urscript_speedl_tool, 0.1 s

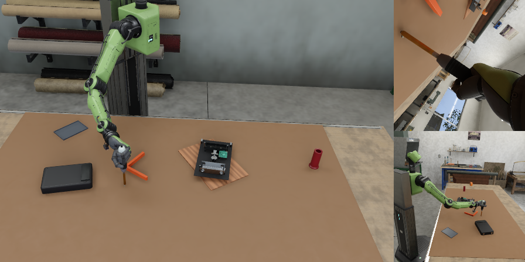R -282 1021 1103, -14 6 -99, 99 5 -14, 0, tips 35 64 103, 20 38 66, 5 37 66, -10 36 59. Base. Camera 1953, 3 60 80, 100 -4 0

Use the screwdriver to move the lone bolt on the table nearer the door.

speedl(in_tool([-0.001, 0.020, -0.003, 0.00, 0.00, 0.00]), a=5)
rq_move(255)
set_thumb([0.000, 0.000, 0.000])
set_index([0.000, 0.000, 0.000])
set_middle([0.000, 0.000, 0.000])
set_ring([0.000, 0.000, 0.000])
set_base([0.000, 0.000, 0.00])
